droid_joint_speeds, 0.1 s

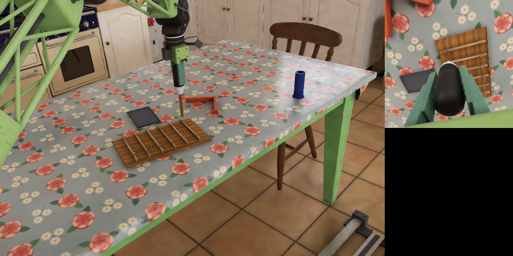R joints 5 55 62 0 62 44, 1080 -98 181, 1 0 -100, -76 -66 0, 36. Torso joints 609. Base. Camera 28 -458 633, 83 26 -50, 25 -96 -7

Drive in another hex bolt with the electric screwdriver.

[-0.03, 0.07, -0.08, 0.00, 0.01, 0.02, 1.00, 0.000, 0.000, 0.000, 0.00]
